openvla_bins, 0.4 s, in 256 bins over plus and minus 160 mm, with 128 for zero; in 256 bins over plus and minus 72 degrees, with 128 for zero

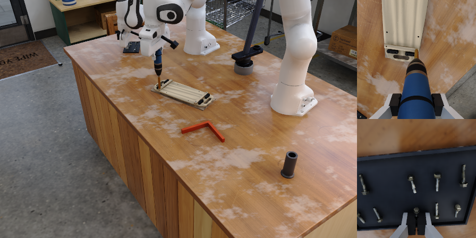R -312 -443 2085, 0 80 61, -11 60 -79, 2. L -98 -293 1568, 3 80 60, -46 54 -70, 37. Camera 917, -2 -80 -60

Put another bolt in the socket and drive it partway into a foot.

128 128 128 128 128 128 0 128 129 129 128 128 128 0
